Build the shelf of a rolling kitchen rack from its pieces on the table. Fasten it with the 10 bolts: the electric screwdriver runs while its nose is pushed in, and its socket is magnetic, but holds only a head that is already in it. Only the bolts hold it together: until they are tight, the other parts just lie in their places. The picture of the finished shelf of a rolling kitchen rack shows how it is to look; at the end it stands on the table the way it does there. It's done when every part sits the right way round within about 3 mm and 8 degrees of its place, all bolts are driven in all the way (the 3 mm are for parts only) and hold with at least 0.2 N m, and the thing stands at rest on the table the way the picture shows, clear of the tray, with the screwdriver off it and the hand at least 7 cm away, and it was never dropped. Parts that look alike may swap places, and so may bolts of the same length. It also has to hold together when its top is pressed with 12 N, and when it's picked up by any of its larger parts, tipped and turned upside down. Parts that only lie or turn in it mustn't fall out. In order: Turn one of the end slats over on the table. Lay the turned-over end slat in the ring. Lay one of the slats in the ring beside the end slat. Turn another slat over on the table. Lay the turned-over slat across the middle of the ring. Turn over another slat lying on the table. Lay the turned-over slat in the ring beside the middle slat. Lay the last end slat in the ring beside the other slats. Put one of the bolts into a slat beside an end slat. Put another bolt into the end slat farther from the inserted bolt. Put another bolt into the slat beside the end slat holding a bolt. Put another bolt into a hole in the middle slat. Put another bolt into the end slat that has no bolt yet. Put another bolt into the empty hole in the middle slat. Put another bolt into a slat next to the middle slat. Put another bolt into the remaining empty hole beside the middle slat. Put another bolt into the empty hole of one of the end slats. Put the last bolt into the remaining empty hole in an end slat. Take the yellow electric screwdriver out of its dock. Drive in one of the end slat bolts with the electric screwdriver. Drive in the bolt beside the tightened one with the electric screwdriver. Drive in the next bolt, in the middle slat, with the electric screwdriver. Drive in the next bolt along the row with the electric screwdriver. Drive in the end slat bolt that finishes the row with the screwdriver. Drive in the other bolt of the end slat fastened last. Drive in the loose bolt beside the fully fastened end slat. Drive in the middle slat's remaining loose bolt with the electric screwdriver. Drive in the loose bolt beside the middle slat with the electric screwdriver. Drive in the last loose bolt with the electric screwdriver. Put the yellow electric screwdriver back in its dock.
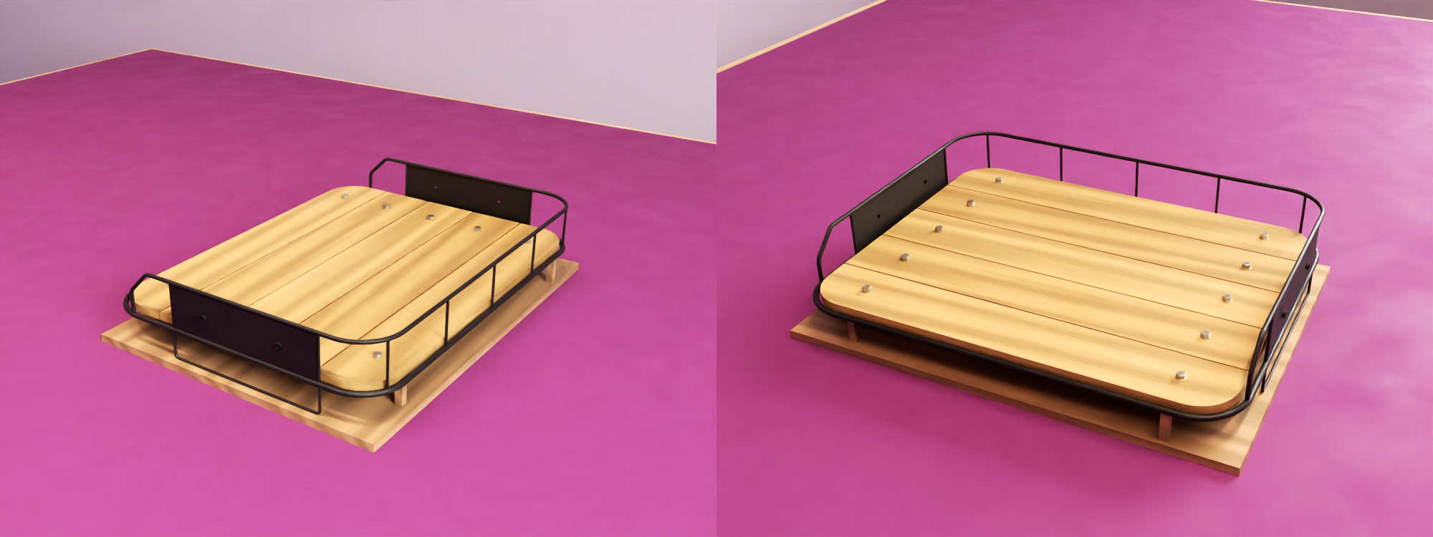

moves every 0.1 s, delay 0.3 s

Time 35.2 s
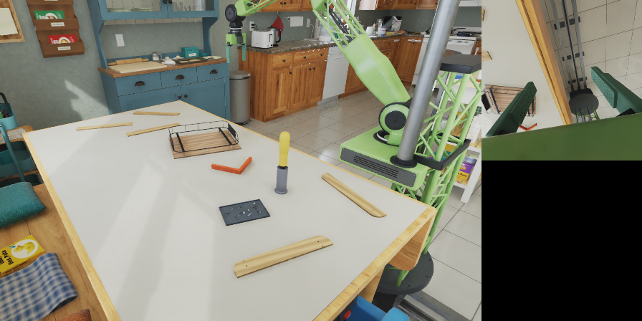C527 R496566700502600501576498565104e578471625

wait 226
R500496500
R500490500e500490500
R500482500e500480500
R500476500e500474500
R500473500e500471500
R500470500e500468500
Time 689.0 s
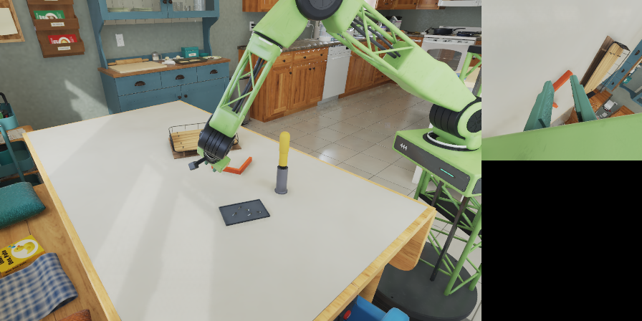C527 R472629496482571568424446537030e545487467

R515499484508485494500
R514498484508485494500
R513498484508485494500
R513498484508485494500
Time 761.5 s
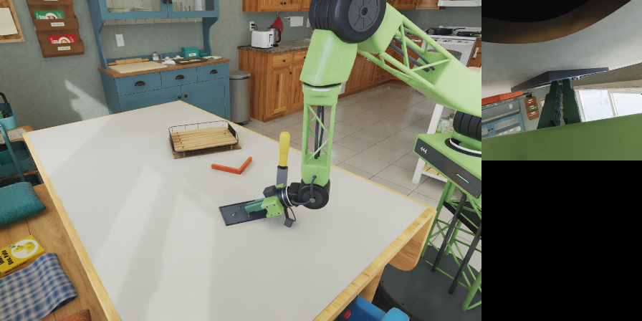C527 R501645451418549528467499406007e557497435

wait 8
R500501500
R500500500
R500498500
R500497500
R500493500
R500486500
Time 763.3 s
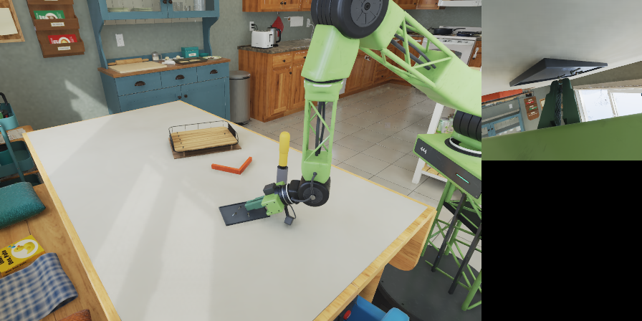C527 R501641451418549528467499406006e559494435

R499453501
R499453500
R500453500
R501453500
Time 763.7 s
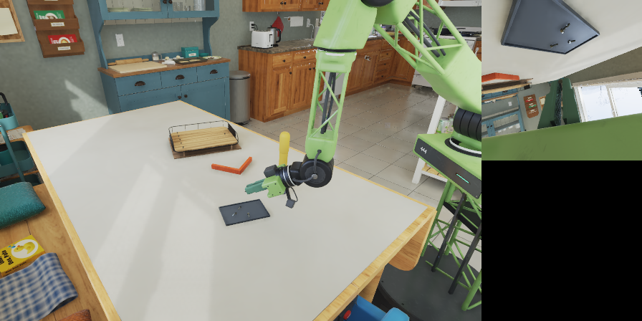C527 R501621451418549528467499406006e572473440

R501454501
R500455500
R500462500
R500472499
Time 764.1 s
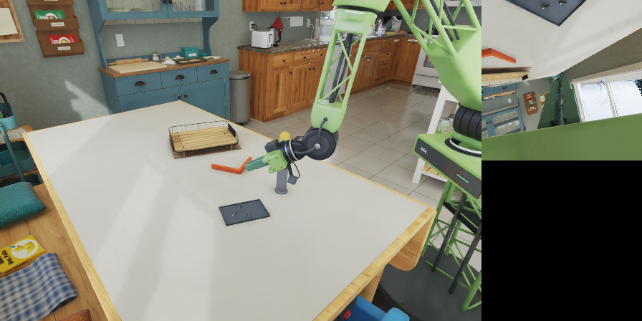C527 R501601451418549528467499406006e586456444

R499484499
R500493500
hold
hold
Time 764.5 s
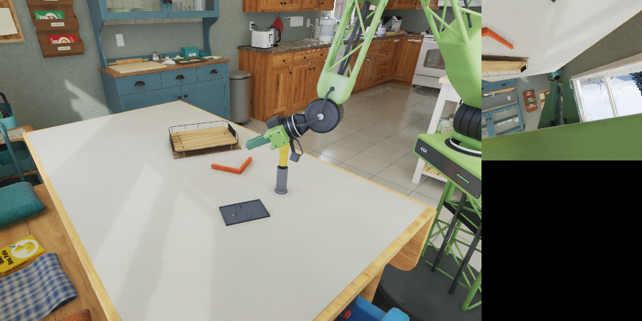C527 R501587451418549528467500406006e594448447

hold
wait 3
B501499498
B503495487
R499500500 B508490470
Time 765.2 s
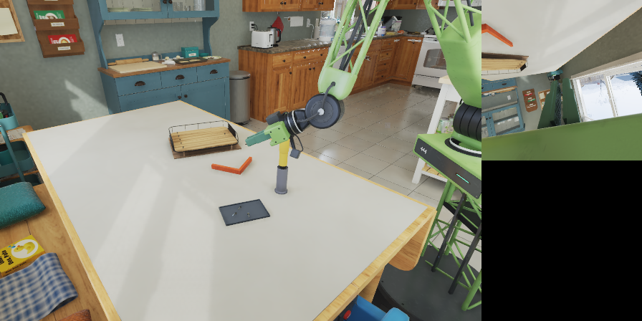C527 R501585451418549528467500406006e596446448

B513485456
B514483452
B512487460
B507493477
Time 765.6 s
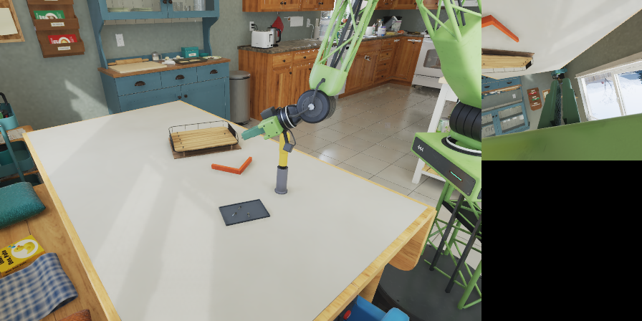C527 R497585467419549533461500408006e592446454

hold
hold
hold
hold
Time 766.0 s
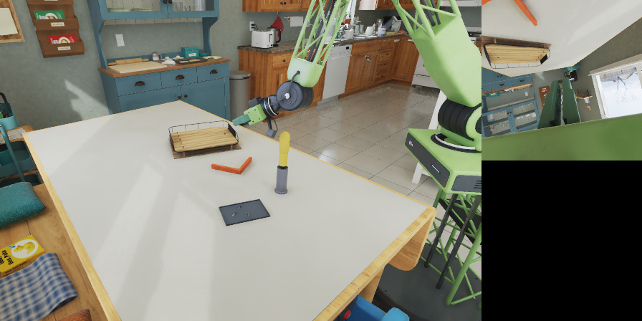C527 R492585494423549541453499412006e585446475

hold
hold
hold
hold
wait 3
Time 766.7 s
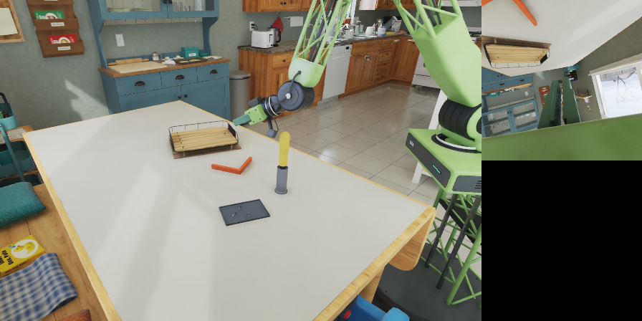C527 R492585493423549541453500412006e585446474

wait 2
R500500501
R500501504498503501500
R499503508496506501500
R498505514494509502500
R498506519492512503500
R498507521491514503500
R498507521491515503500
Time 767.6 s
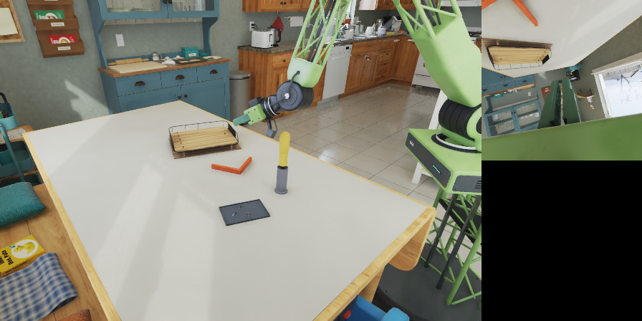C527 R492586495425550543448495415006e584447476

R498507522491515504500
R499507521491515504500
R499507521491515504500
R499507521491515505500
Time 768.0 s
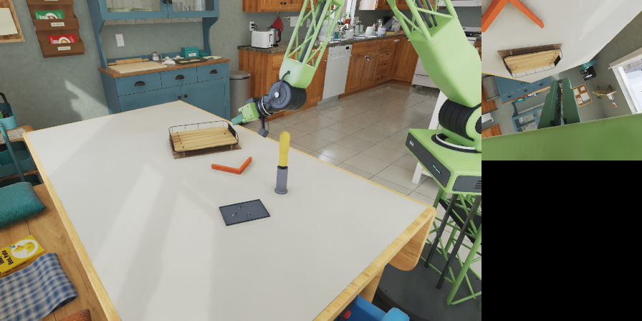C527 R491588503431553550434483427006e582449478

R498508521491515505500
R498508520491515505500
R498508520492515505500
R499508521492514505500
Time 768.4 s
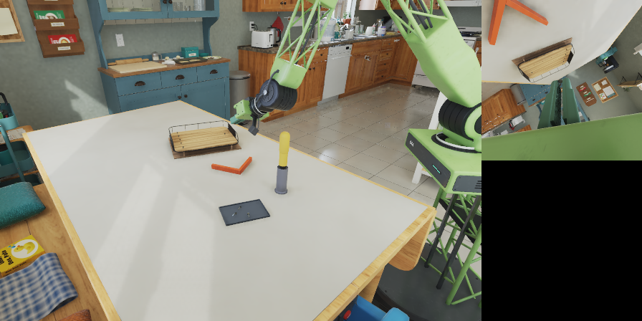C527 R490591513440556557421470447006e578451482

R498508520492514505500
R499507520491515505500
R498507520491515506500
R498507520492514506500
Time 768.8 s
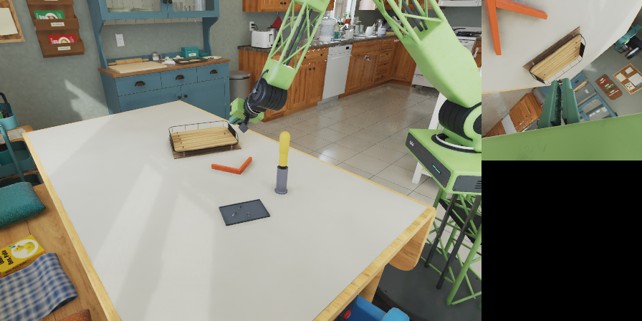C527 R489595522449560562414458470006e575454486

R498507519492514506500
R498507520492515506500
R499507520492515506500
R498508519493515506500
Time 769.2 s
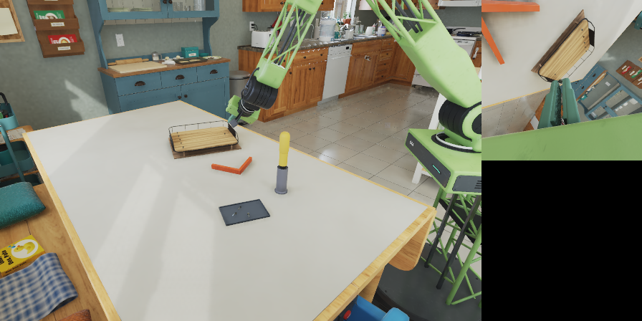C527 R489598531458564564415448495006e573456492

R498508519493515506500
R497508519493514507500
R498507519493514507500
R498507519492515507500
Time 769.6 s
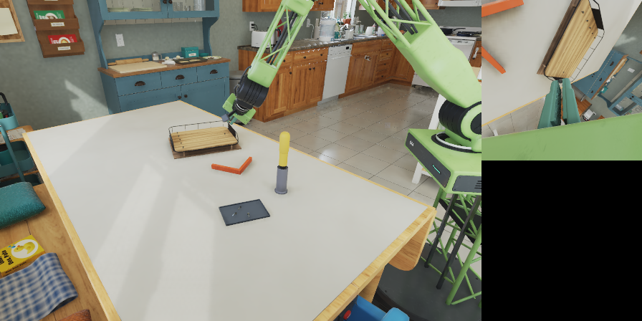C527 R488601540466568565422442521006e570459497

R498507518492515507500
R499508519493514507500
R499507519493514507500
R498507518493515507500
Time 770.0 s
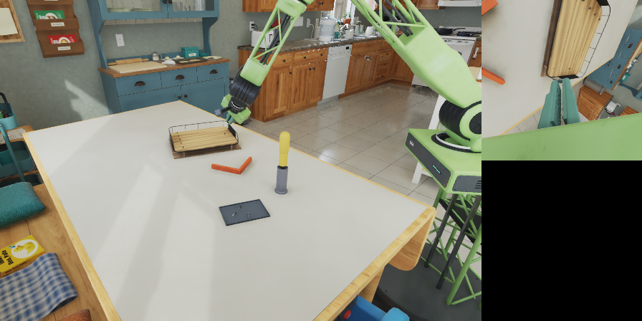C527 R487605548473573563435438544006e568462504

R497506518493515507500
R497507517494515507500
R498507518494515507500
R498507519494514507500
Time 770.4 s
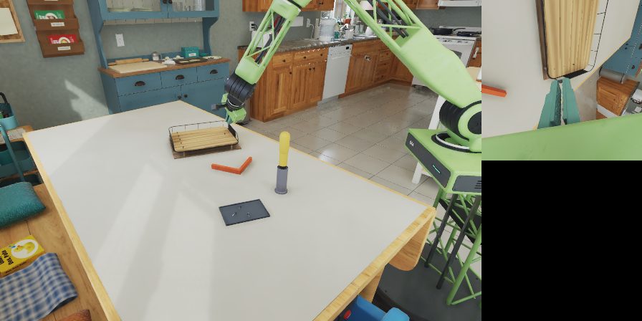C527 R486608557479577560454438563006e566464510

R497507519494514507500
R496507519493515507500
R497507518494515508500
R498506517494515508500
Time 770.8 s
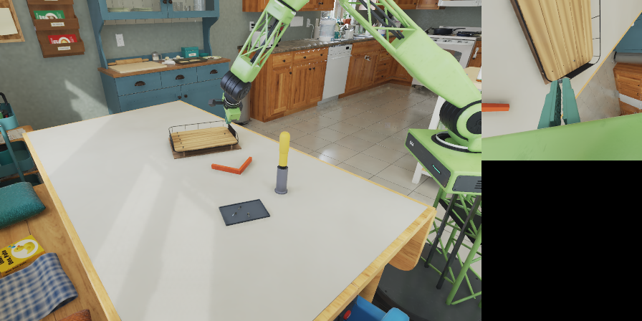C527 R485611565484581557476441577006e565467517

R498507517494515507500
R497507518494515507500
R497507518494515508500
R496507518494515508500
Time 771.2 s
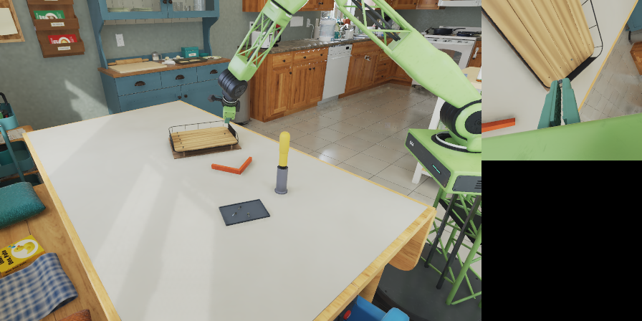C527 R484614573487584552502448585006e564470524

R496507518494515508500
R496508518495515507500
R496507518495515508500
R496507518495515508500
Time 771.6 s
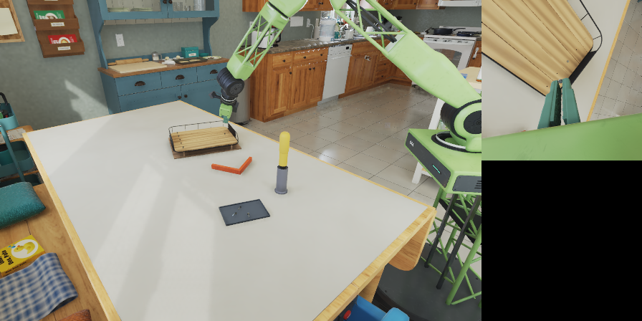C527 R483617580489588547527457586006e563474531

R497506519494515508500
R496506518494514508500
R497507518495515507500
R497506517495515507500
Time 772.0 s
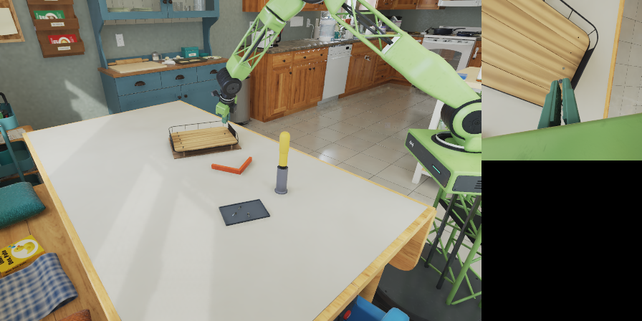C527 R481620589489590542551469580006e562477538

R496506517495515508500
R497506519495515508500
R496508518495514508500
R496510515495513507500
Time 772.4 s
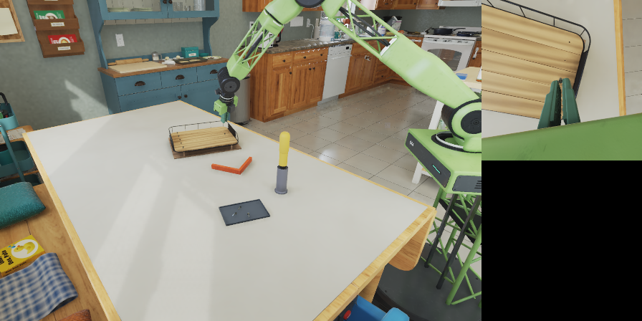C527 R480623596488592537570482569006e562481544

R498513511497510505500
R498516507498506503500
R498514502
R499511500
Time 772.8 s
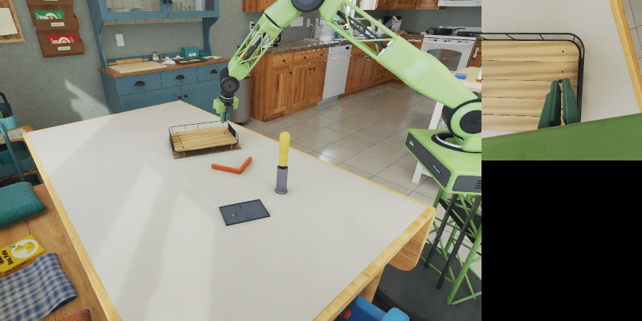C527 R478627604485593533585495553006e562484551

R500506500
R500503500
hold
hold
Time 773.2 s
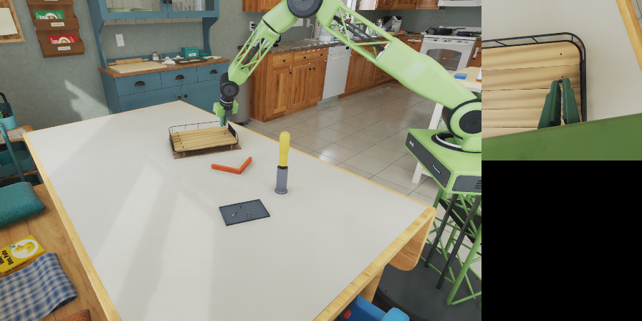C527 R478632605484594532588499548006e560489553

hold
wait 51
R500502501
R499504501
R499506501
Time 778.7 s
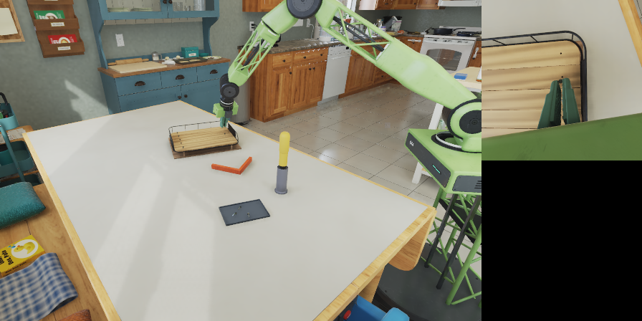C527 R478633605484594532588499548006e560489553

R499507501
R500507501
R500506501
R500504500
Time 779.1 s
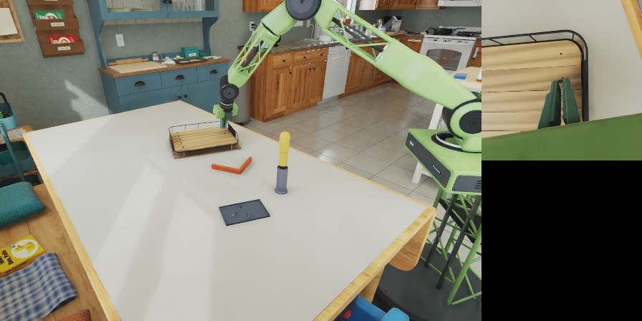C527 R477636606484594532588499548006e559491554

R500503500
hold
hold
hold
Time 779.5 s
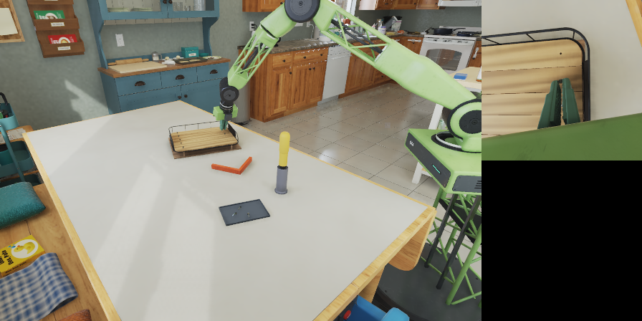C527 R477637606484594532588499548006e558492554

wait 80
R500503500
R500505500
R500506500
R500504500e502505499
R500502500
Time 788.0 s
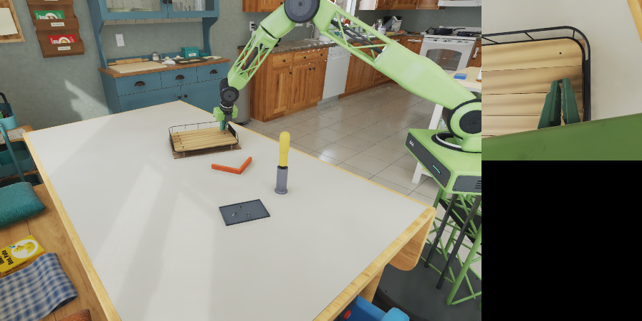C527 R477639606484594532588499548006e558493555

hold
hold
hold
hold
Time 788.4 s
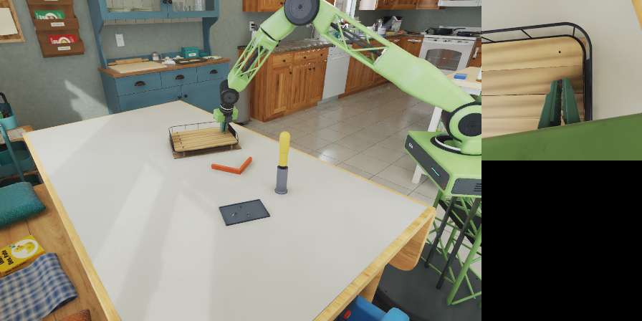C527 R477640606484593532588499548006e558495554

hold
hold
hold
hold
hold
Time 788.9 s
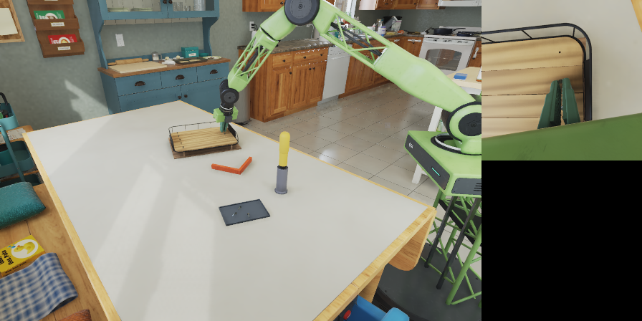C527 R477640606484594532588499548006e558494554

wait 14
R500500500500500500515
R500500500500500500505
hold
hold
R500500500
R500499500
R500498500500500500505
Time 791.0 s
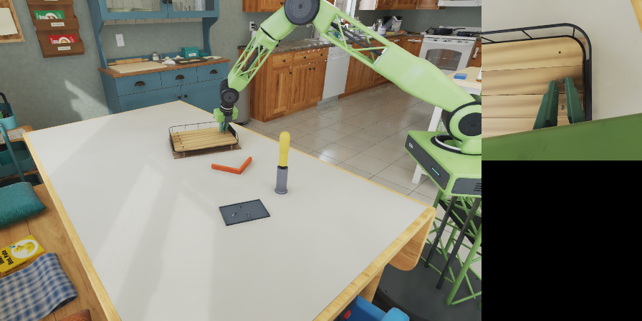C527 R477640606484594532588499548011e558494554

R500497500
hold
R500499500
hold
